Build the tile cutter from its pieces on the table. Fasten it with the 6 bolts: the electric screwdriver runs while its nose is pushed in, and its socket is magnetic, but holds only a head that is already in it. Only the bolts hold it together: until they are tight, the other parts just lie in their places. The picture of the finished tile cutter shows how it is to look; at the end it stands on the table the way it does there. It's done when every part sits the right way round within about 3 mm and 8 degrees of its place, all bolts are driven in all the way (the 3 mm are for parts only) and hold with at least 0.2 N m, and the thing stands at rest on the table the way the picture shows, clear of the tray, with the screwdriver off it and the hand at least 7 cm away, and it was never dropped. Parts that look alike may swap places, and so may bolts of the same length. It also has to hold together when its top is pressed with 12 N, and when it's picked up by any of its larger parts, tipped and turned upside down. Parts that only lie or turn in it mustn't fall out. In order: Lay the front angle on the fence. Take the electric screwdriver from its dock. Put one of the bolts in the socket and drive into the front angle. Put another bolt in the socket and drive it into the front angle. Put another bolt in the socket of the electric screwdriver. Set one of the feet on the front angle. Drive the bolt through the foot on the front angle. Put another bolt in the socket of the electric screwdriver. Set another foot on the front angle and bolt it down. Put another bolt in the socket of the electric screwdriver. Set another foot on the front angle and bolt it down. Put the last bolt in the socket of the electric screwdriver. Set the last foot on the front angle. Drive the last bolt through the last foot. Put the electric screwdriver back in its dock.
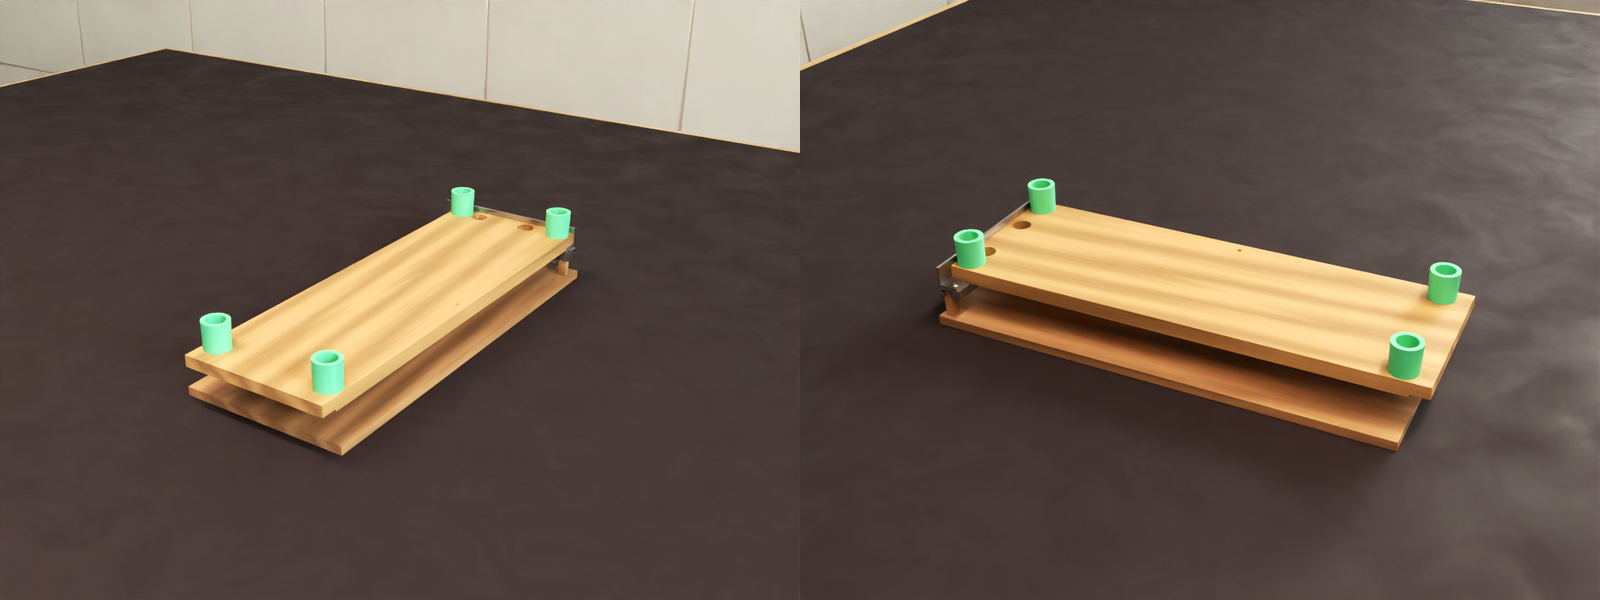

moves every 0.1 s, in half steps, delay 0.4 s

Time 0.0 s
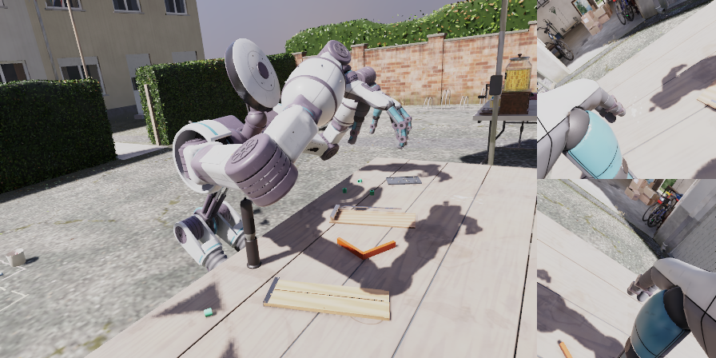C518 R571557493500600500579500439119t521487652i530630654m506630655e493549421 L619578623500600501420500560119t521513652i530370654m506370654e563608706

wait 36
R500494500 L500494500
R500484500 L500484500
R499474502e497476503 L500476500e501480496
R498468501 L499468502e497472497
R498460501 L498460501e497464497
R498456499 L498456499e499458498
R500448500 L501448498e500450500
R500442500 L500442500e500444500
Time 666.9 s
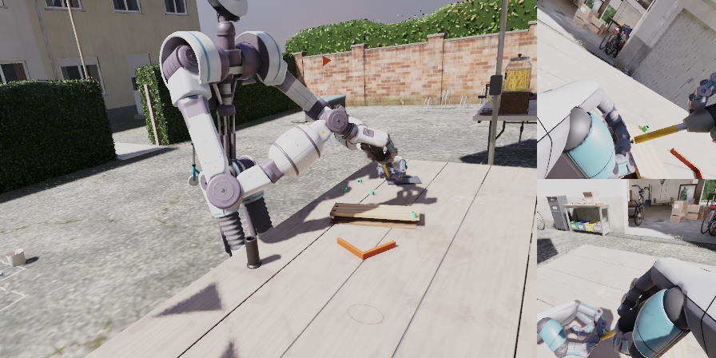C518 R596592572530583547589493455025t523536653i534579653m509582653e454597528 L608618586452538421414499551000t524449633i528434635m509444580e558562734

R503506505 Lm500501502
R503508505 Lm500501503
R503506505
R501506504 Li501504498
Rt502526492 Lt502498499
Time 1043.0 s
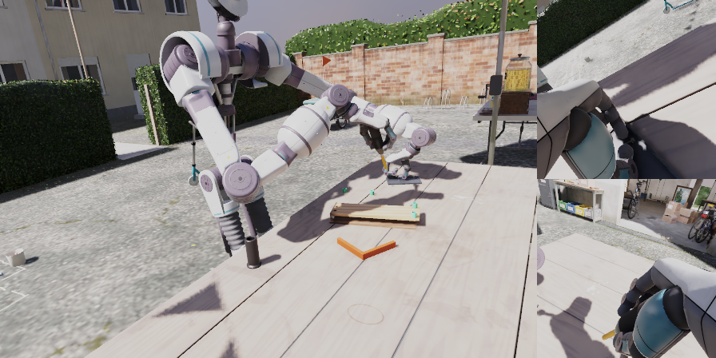C518 R595580573522592531589495454024t523536653i533579653m509583653e469588521 L639645657498600506587505450002t524458634i527426636m509445592e588550704

hold
hold
hold
hold
hold
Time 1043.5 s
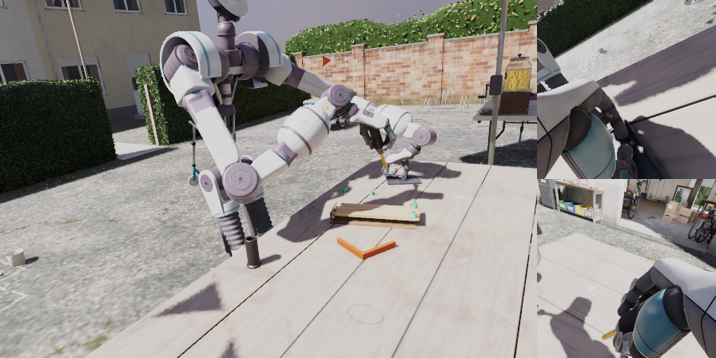C518 R595581573521592531589495454024t523536653i533579653m509583653e469588521 L638646658497600506591506460002t524458633i527426636m509445592e588549705

L500502500
hold
L500502500
hold
Lt500500501
hold
Li500501500
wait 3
Le492512498
hold
hold
L499504502500500500500
hold
Lt499501501i500499500
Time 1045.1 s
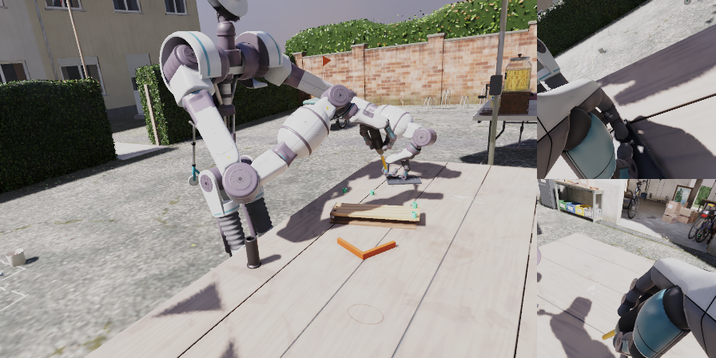C518 R595581573522592531589495454024t523536653i533579653m509583653e469588521 L638646657497600506591505460001t524457633i527426635m509445592e588550704

hold
Lt499502501
hold
hold
hold
hold
hold
Lt500502502
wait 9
Lt500503502
hold
hold
hold
Lt499503502
hold
hold
hold
hold
hold
hold
hold
hold
Ri499492498 L500502500
L502502499
hold
L502502499t500503501
Lt500497500i500504500
Lt500498499i500502499
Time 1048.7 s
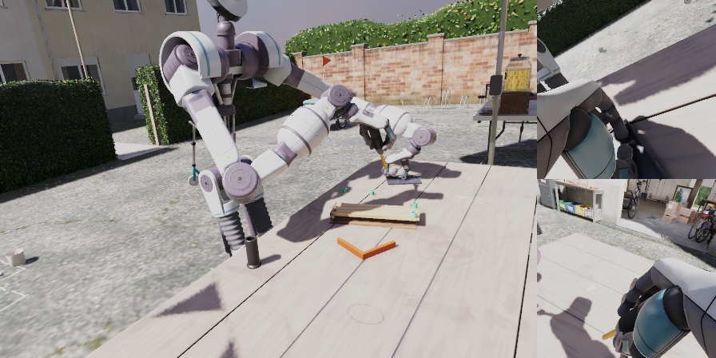C518 R595581573522592531589495454024t523536653i534579653m509583653e469588521 L638646657497600506591505460001t524457634i527426635m509445592e587551705

Lt501496498i501504498m500500497
Lt501495498i501504498m500501496
Lt501495498
L500502500m500500496
Lt500497500i500502500m500500496
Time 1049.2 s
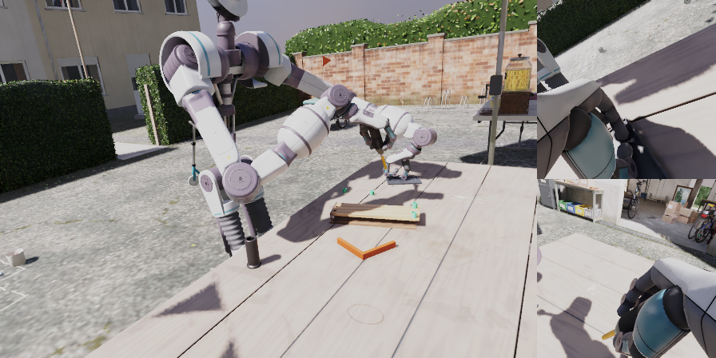C518 R595581573522592531589495454024t523536653i534579654m509583653e469588521 L638646657497600506591505460000t524456633i527428635m509445592e587551704

Lt499503502i499498502m500500505
L498502501
L498504501t499503502
Lt499498501i500502501
L500504500i500504501
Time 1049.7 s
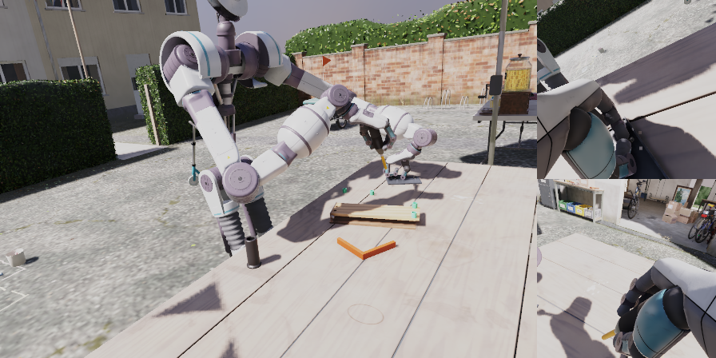C518 R595580573522592531589495454024t523536653i534579654m509583653e469588521 L638647657497600506591505460000t525451631i528432634m509446586e587551704

Lt500497501
L500504500t500501500i500500501
L500502500t500498499i500502499m500500498
Lt501496498i501504498m500501496
hold
